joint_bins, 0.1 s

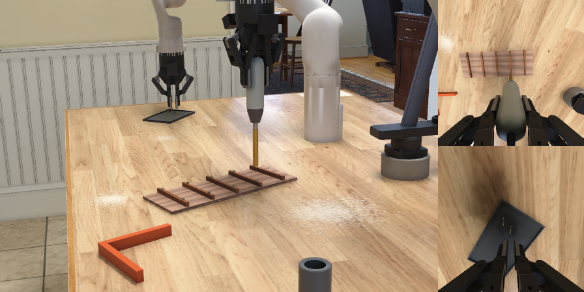R joints -32 47 31 93 -31 49 -22, 383 -723 51, 0 1 -100, -99 15 0, 10. L joints 36 22 -22 95 9 65 10, 327 -8 236, 0 0 -100, -94 -35 0, 36. Camera 678 1230 450, -21 -94 -27, -97 22 -3

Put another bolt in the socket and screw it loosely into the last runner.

121 131 125 121 127 137 131 30 128 128 128 128 128 128 128 77
